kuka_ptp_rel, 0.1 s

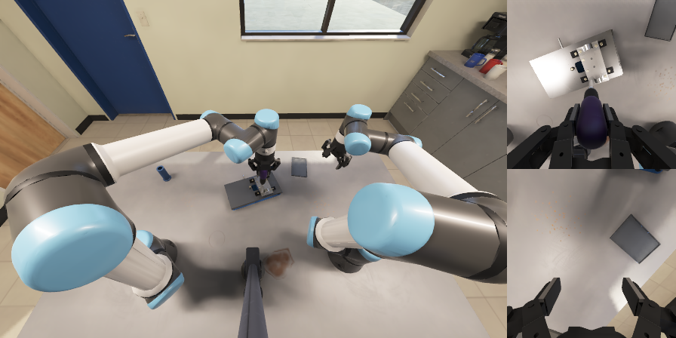R joints -17 -14 124 110 90 43, 450 -399 961, 0 1 -100, 87 50 0, 85. L joints 44 7 97 106 90 44, 355 -52 1009, 1 -1 -100, 0 -100 1, 34. Camera -86 -1 1616, 60 -1 -80, -1 -100 0

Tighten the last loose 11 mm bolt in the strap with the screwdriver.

L: PTP_REL {A1 -0.01, A2 0.03, A3 0.09, A4 0.11, A5 0.00, A6 0.00}
L: GRIP(24.6)
